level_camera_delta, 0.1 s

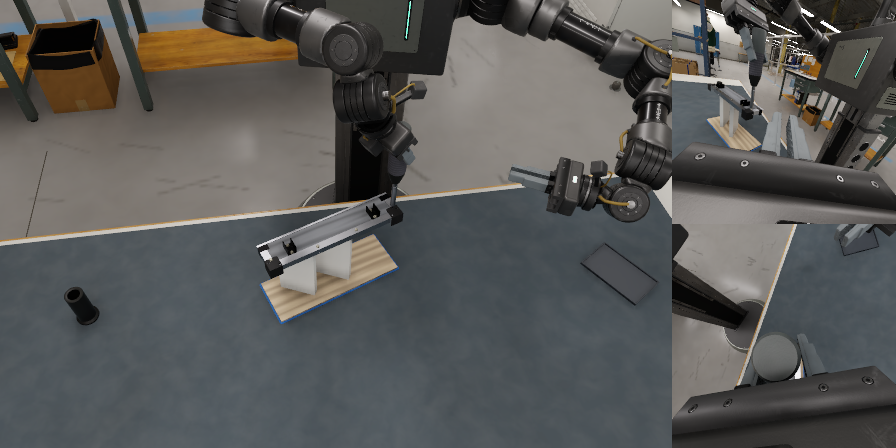R 127 747 767, 40 86 32, 63 0 -78, 37. L 364 808 768, -93 0 36, 36 0 93, 9. Base. Camera 1099, 0 78 62, 100 -1 0

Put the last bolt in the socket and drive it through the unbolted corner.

R500500500500500500490 L500500500500500500501 B500500500
